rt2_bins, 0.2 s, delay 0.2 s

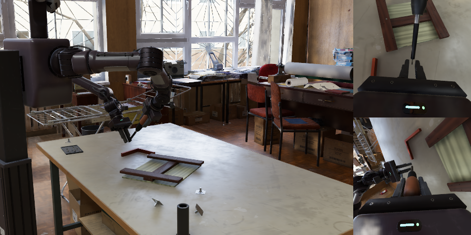R 495 -129 232, 1 71 -71, -18 -69 -70, 35. L 495 5 113, 0 -62 -78, -100 1 0, 16. Base. Camera -688 -1566 651, 68 70 -21, 71 -70 0

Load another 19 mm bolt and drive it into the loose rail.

0 131 126 128 123 134 121 255 128 131 129 128 128 128 219 128 128 128
